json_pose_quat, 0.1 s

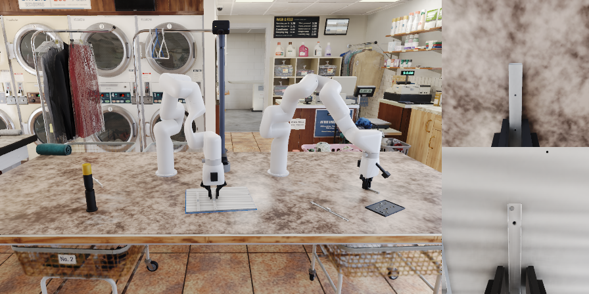R 410 -42 33, 0 1 -100, -10 99 1, 22. L 291 741 27, 0 0 -100, 50 -87 0, 11. Camera 1715 -6 627, -96 0 -27, 0 100 0
{"right": {"position": [0.410, -0.042, 0.033], "rotation": [0.000, 0.051, -0.999, -0.003], "gripper": 0.022}, "left": {"position": [0.291, 0.741, 0.027], "rotation": [0.000, -0.966, -0.258, -0.001], "gripper": 0.011}}

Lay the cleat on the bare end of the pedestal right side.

{"right": {"position": [0.410, -0.043, 0.035]}, "left": {"position": [0.291, 0.741, 0.031], "gripper": 0.000}}
